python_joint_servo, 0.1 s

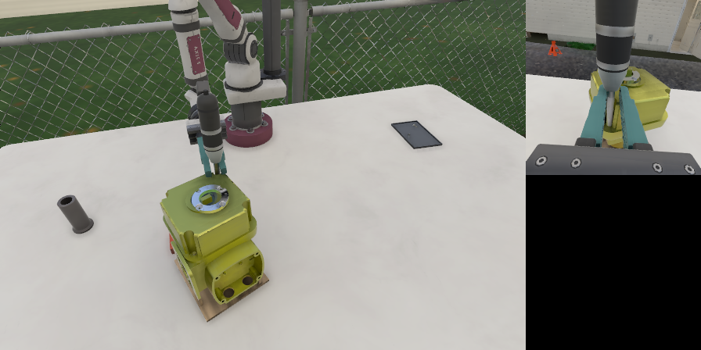R joints 37 34 146 111 97 -29, 420 -130 206, 99 3 -15, 3 -100 0, 17. Camera 866 -125 561, -74 15 -65, 22 97 -4
arm.servo_j([0.645, 0.593, 2.542, 1.938, 1.692, -0.509])
arm.gripper.move(0.017)

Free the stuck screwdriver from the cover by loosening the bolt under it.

arm.servo_j([0.647, 0.594, 2.541, 1.936, 1.693, -0.510])
arm.gripper.move(0.000)
